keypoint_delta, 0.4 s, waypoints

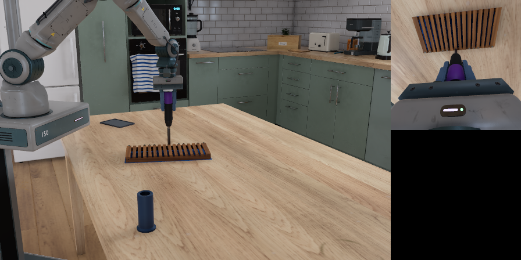R -104 341 1557, 0 100 -2, -99 0 -12, 32. Base. Camera 513, 0 27 96, 100 0 0

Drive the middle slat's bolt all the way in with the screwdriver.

R501499501489500496509499499
